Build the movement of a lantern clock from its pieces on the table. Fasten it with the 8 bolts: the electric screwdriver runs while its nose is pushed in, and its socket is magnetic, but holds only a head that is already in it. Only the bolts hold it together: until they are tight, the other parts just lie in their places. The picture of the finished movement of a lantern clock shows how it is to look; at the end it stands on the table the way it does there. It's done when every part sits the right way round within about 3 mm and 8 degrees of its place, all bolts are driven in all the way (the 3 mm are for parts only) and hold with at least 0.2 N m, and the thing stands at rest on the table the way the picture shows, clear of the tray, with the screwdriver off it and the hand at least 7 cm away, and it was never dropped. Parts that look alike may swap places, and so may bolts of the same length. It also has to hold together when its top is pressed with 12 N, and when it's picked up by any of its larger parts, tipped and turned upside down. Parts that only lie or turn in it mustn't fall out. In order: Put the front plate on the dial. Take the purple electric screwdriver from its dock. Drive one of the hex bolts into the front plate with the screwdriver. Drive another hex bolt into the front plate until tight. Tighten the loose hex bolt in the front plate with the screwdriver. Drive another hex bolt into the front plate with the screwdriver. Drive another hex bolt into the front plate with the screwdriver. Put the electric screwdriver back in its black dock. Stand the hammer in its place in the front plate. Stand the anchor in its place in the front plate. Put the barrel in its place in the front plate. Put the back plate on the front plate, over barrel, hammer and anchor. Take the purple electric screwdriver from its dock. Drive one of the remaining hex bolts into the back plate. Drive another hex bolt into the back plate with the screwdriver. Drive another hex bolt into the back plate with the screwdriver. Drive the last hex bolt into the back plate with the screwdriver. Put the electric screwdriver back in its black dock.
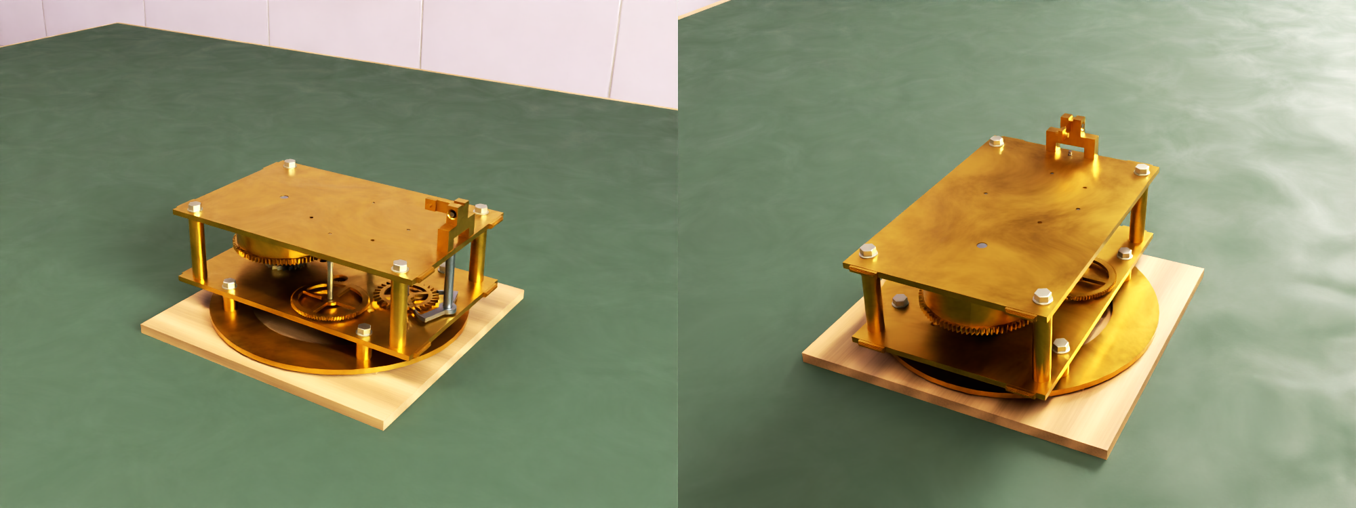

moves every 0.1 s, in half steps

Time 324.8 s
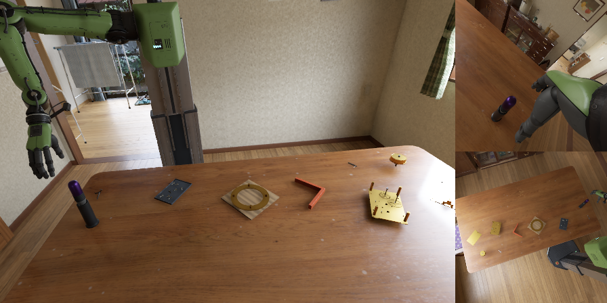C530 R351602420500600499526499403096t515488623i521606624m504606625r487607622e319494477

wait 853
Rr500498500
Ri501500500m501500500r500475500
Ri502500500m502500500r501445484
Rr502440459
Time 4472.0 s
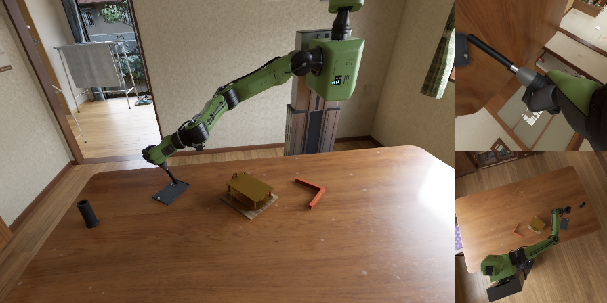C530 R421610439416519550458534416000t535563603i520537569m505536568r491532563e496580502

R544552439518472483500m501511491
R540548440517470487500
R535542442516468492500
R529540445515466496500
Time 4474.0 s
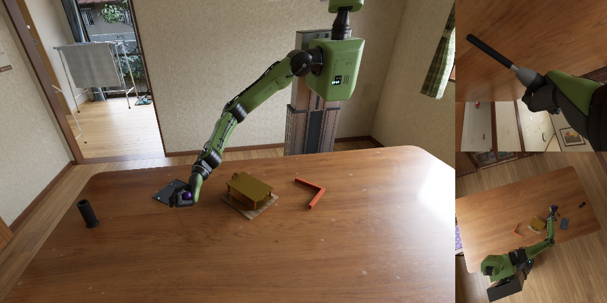C530 R442634403418489445528576442000t535563603i520537569m505536568r490532563e505598504

R516510513509468518500
R517510516508468516500
R516512523510468516500
R513514528511470518500
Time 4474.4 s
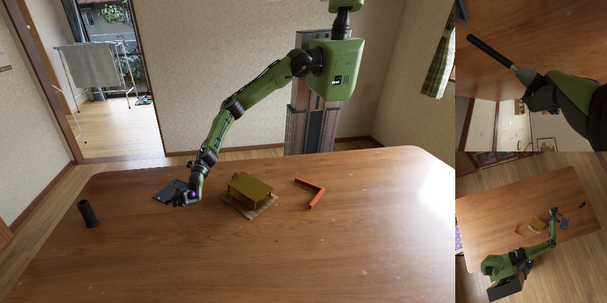C530 R446637405434483426530584454000t535563603i520537569m505536568r490532563e502595509

R512520532513470519500r500512490
R513524536515472519500
R514528540517474518500
R511530545517476516500
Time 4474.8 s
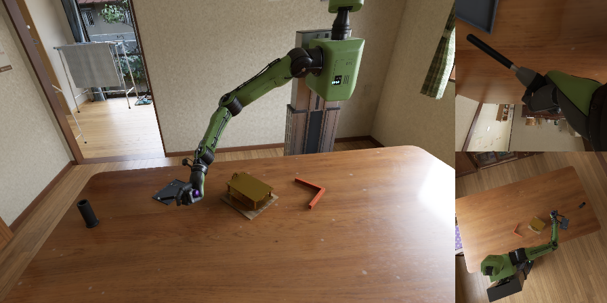C530 R449642412453484413526591469000t535563603i520537569m505536568r491532563e500592514

R507528544514480513500
R506526538511484512500
R505520528508488508500r499511489
R505512519507492504500
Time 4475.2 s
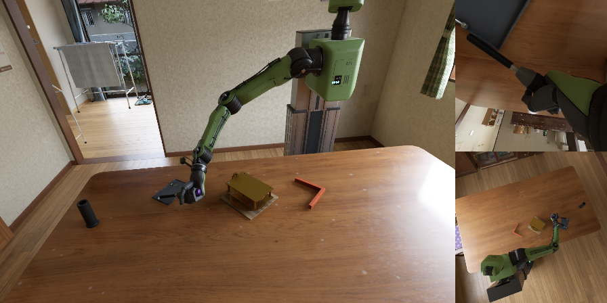C530 R450648418464486408522595477000t535563603i520537569m505536568r491532563e500591518

R502504510505496503500
R503500503
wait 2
Rm501511491
hold
R500498502502500501500
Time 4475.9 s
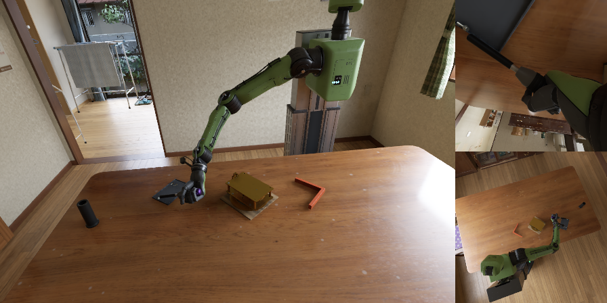C530 R451648419465487407521595479000t535563603i520537569m506536568r491532563e500591519

hold
hold
R502496500502500500500m500511491
hold
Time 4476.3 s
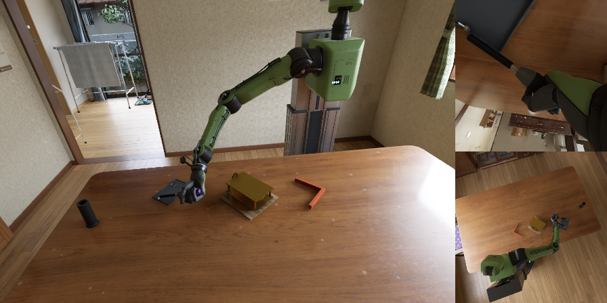C530 R451648419465487407521596479000t535563603i520537569m506536568r491532563e499591519

Rm499511491
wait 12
Rr498511490
hold
hold
hold
hold
Rr499511490
hold
Ri501509487
hold
Rr500511489
Rm501511491
hold
hold
hold
hold
hold
Rm499511491
hold
hold
hold
hold
hold
hold
Rr499512490
hold
hold
hold
hold
hold
hold
hold
hold
Rm500511491
hold
hold
hold
hold
hold
hold
Rr498511489
hold
hold
hold
Ri502509488
hold
Rr499511490
hold
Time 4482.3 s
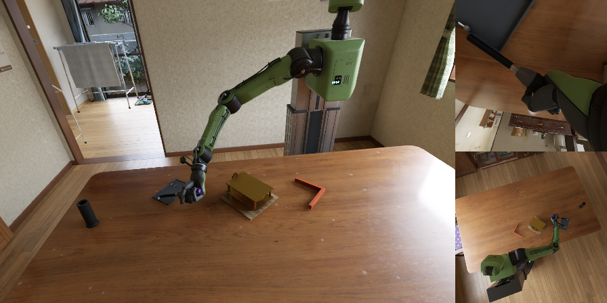C530 R451648419465488407521596479000t535563603i520537569m505536568r490532563e499591519

hold
Rm501512491r500511489
hold
hold
hold
hold
Ri501509487m499511491
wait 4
Rr499512490
hold
hold
hold
Ri501509487
Rr498511490
R500500502
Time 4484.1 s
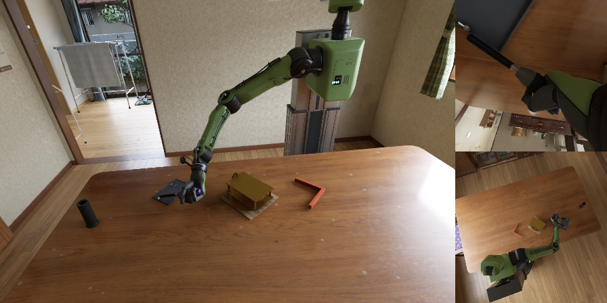C530 R451648419465487407521596479000t535563603i520537569m505536568r491532563e499591519

R500502502
R500506502500500500500
R499510504498500500500
R501512506499500502500
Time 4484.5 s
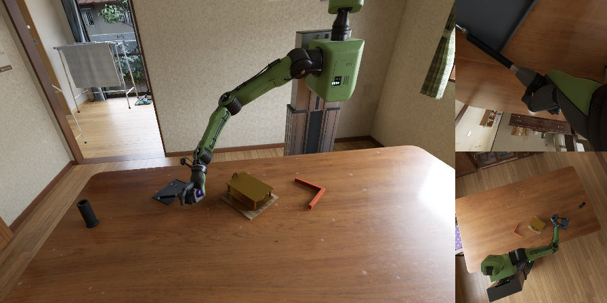C530 R450650420465486407521595478000t535563603i520537569m505536568r490532563e500592519

R501512506499500502500r499511489
R501508504498500500500
R499506502498502500500
R498500499498502500500
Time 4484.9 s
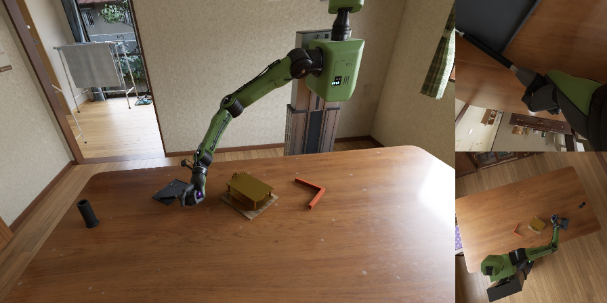C530 R450652420464484408519595476000t535563603i520537569m505536568r490532563e502595518

R496498499498500500500r500511489
R494498501498500500500
R493498504
R491496506
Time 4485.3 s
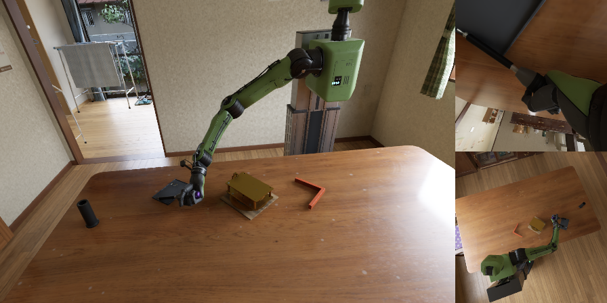C530 R449652420464483408519595475000t535563603i520537569m505536568r491532563e502596518

R489494507
R489494507i501509488
R489496507
R491496506498500500500
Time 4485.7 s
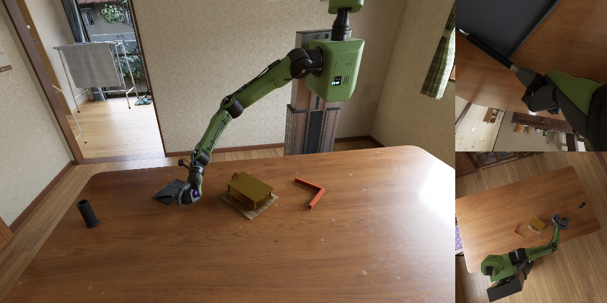C530 R446651422464483408519595475000t535563603i520537569m505536568r491532563e502596517

R493498506
R495498505
R497496505
R497496503
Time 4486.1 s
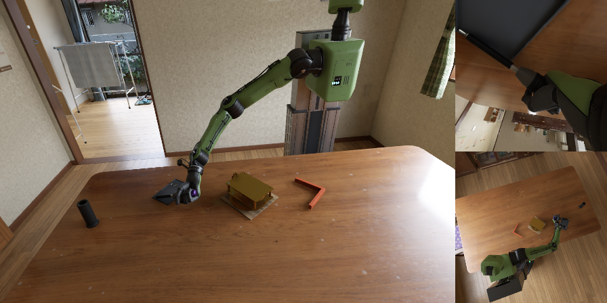C530 R445651423464482408519595474000t535563603i520537569m505536568r491532563e502596517

R495496503
R497496503498500500500
R499496502
R499498502
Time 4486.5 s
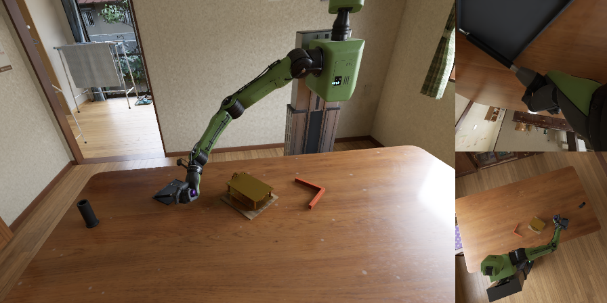C530 R444651423464481409519595473000t535563603i520537569m505536568r491532563e502596516

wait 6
Rm501511490
hold
hold
R499498504
hold
hold
Rm500512491
hold
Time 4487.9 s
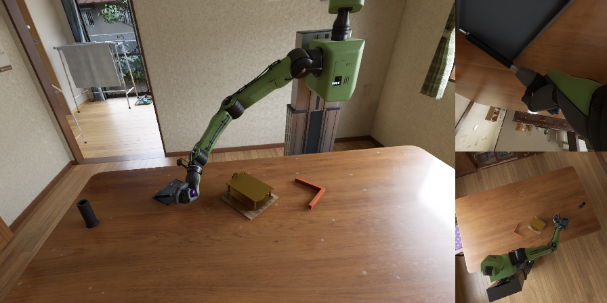C530 R444651423463481409518595473000t535563603i520537569m506536568r491532563e502596516

Rr499511490
hold
Rm499511491
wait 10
Rm500511491
Ri502509488r499511489
hold
hold
hold
Rm501511491
hold
hold
hold
hold
Rm500511491
hold
hold
Ri501510488
Rm499511491
hold
hold
hold
hold
hold
hold
hold
hold
hold
Rm500511491
hold
hold
hold
hold
hold
Rm501511491
hold
Rr500511489
hold
hold
hold
Rm500511491
Rr499511489
hold
Rm499511491
hold
hold
hold
hold
hold
hold
hold
hold
Rm500511491
hold
hold
hold
hold
hold
hold
hold
hold
hold
Rm501511491
hold
hold
hold
hold
Rm500511491
hold
hold
hold
hold
Rm499511491
hold
hold
hold
hold
hold
hold
hold
hold
hold
Rm500511491
hold
hold
Rr499511488
hold
hold
R499496504
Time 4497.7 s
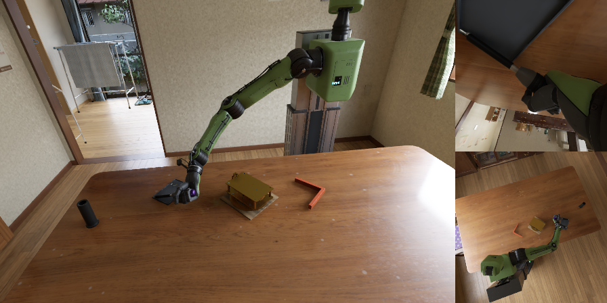C530 R444651423463481409518595473000t535563603i520537569m505536568r491532563e502596516

R495494503
R493492504498498500500m501511491r499511489
hold
hold
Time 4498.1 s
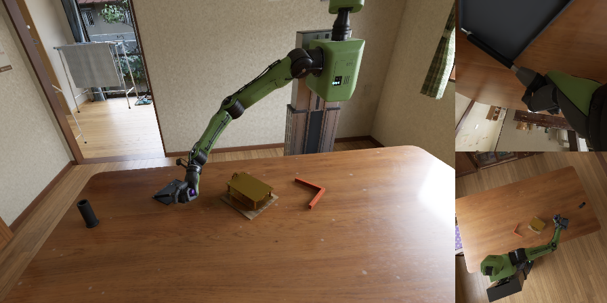C530 R443650423463481409519594472000t535563603i520537569m506536568r491532563e502596516

R497498505
R499500504
R505500503502496501500m500511491
R511502501504496501500
R509500502
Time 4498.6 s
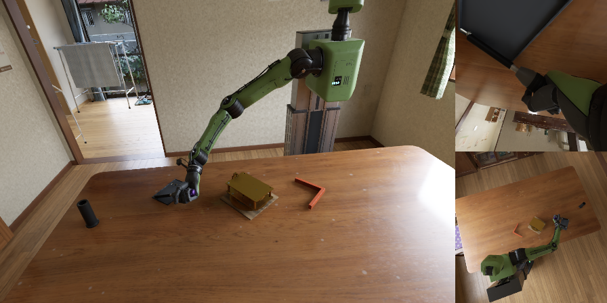C530 R444651423463482409519595474000t535563603i520537569m506536568r491532563e502596517

hold
R500494502m499511491
R497494505
R497496503
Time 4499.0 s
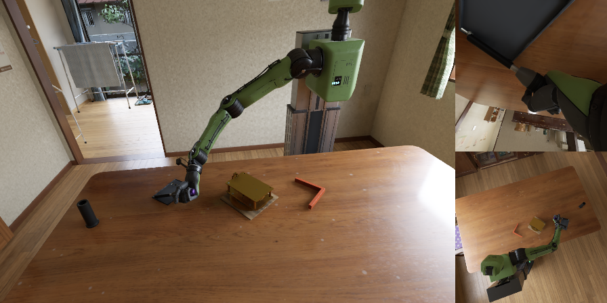C530 R444650423464482408519595474000t535563603i520537569m505536568r491532563e502595517

R499498502
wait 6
Rm500511491r499511490
hold
hold
hold
hold
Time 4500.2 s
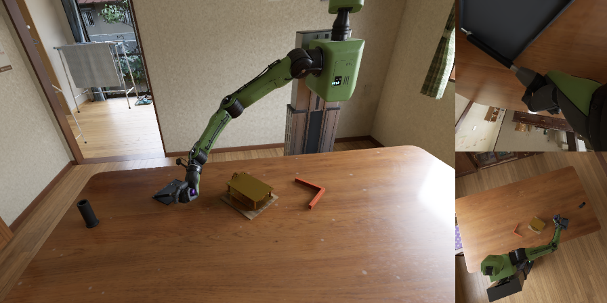C530 R444650423464482409519595474000t535563603i520537569m505536568r491532563e502595517

hold
hold
Ri502509488
hold
hold
Ri501509488
hold
hold
Rm501511491
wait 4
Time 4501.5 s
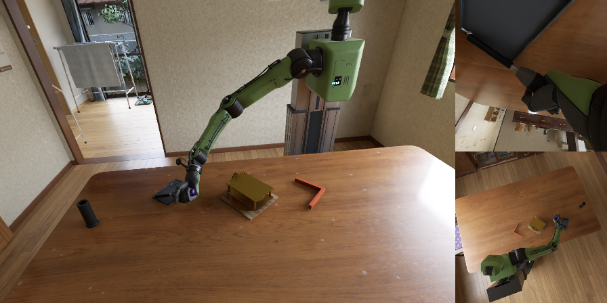C530 R444650423464482409519595474000t535563603i520537569m506536568r491532563e502595517

Rm500511491
hold
hold
Rm499511491r499512490
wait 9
Rr500511489
Rm500511490
hold
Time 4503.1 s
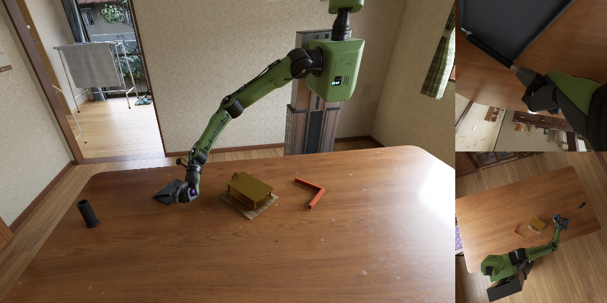C530 R444650423464482409519595474000t535563603i520537569m505535568r491532563e502595517

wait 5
Ri501509487r499511490
hold
hold
hold
hold
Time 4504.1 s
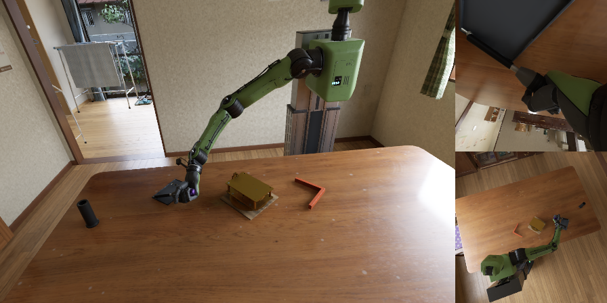C530 R444650423464482409519595474000t535563603i520537569m505535568r491532563e502595517

Rm501512491
hold
hold
hold
hold
Rm500511491
hold
Rm499511491
hold
hold
Rr499511490
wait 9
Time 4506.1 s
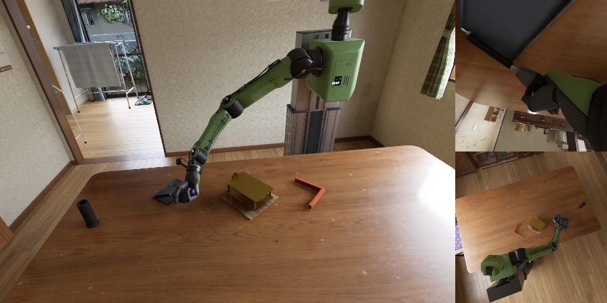C530 R444650423464482409519595474000t535563603i520537569m505536568r491532563e502595517

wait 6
Rm501511491
hold
hold
hold
hold
Rm500511491
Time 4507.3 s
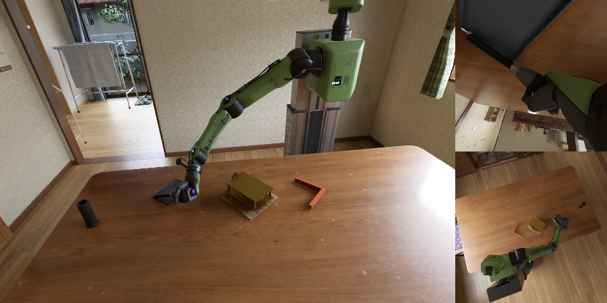C530 R444650423464482409519595474000t535563603i520537569m506536568r491532563e502595517

hold
hold
hold
Rm499511491
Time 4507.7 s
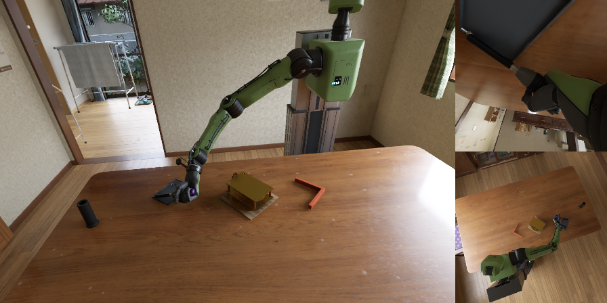C530 R444650423464482409519595474000t535563603i520537569m506536568r491532563e502595517

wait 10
Rm500511491
Ri502509488
hold
hold
hold
hold
hold
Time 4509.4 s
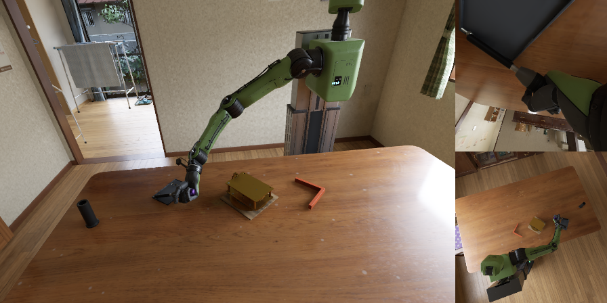C530 R444650423464482409519595474000t535563603i520537569m505536568r491532563e502595517

Ri501509488m501511490
hold
hold
hold
Rr498511489
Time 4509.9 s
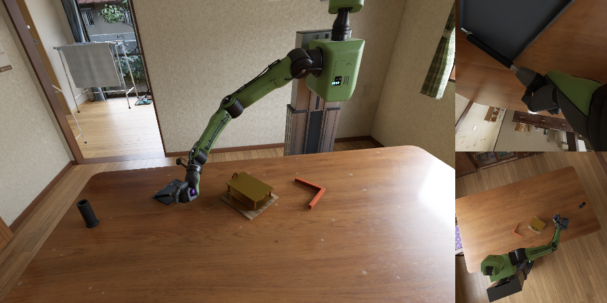C530 R444650423464482409519595474000t535563603i520537569m506535568r490532563e502595517

Rm500511491
hold
hold
hold
Rm499511491r499511489
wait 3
Rr500511490
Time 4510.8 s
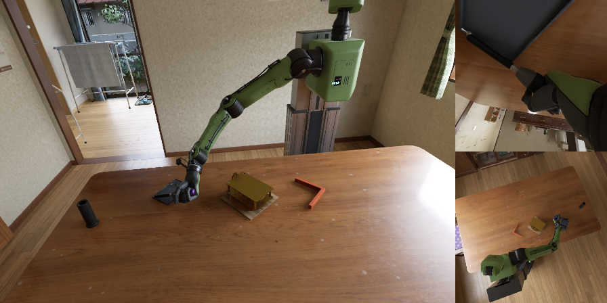C530 R444650423464482409519595474000t535563603i520537569m505536568r490532563e502595517

hold
hold
hold
hold
hold
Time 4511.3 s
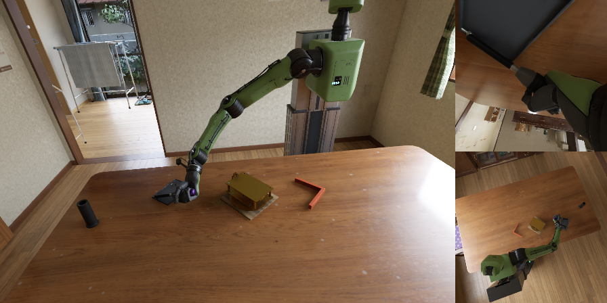C530 R444650423464482409519595474000t535563603i520537569m505536568r491532563e502595517

hold
Rm500511491
hold
hold
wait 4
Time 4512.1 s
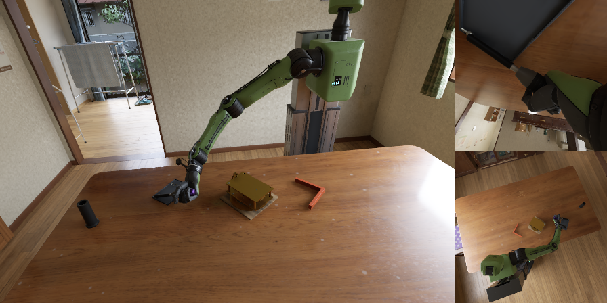C530 R444650423464482409519595474000t535563603i520537569m505536568r491532563e502595517

Ri501509487m501511491
hold
hold
hold
hold
Rm500511491
hold
hold
Rm499511491r499511490
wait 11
Rm500511491
hold
hold
hold
hold
hold
hold
